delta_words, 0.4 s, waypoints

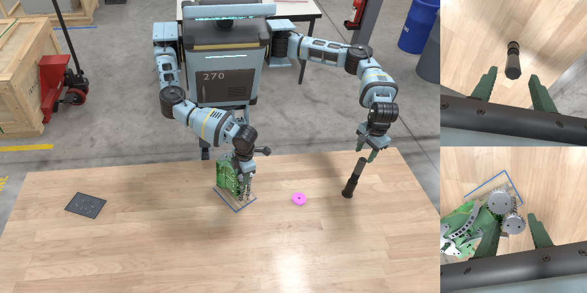R 83 994 794, 1 100 0, 35 0 -94, 45. L 547 925 847, 0 100 0, -42 0 91, 52. Base. Camera 1191, 0 72 69, 100 0 0

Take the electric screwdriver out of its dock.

R up 3 tipaway 0 L right 2 down 4 away 1 cw 4 B500500500
